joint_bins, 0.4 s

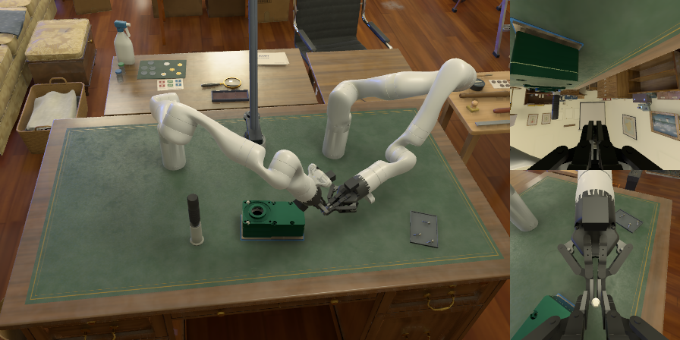R joints 11 61 -57 60 16 64 67, 506 157 197, -24 52 -82, 91 42 0, 17. L joints -50 58 -40 127 -86 40 -4, 494 185 163, 40 -87 -29, 91 42 0, 4. Camera 1457 -208 1349, -70 10 -71, 12 99 2

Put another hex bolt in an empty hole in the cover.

128 128 128 128 128 128 128 0 128 128 128 128 128 128 128 0
